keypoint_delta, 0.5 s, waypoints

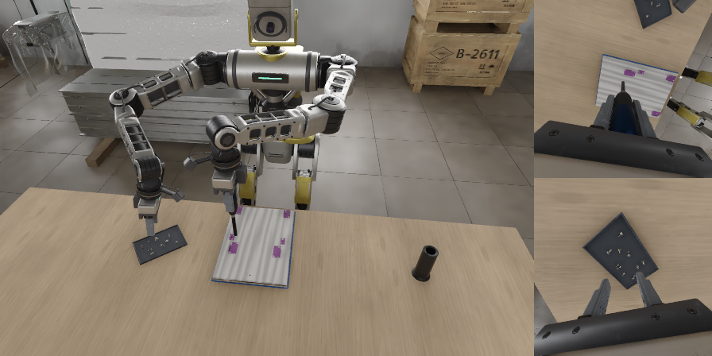R -370 758 711, -16 98 -9, 10 -8 -99, 46. L -109 602 641, 0 100 0, 13 0 99, 31. Base. Camera 1590, -2 63 77, 100 3 0

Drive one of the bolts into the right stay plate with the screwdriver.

R478482504566500479501509560 L500499500496500470504500530 B500500500
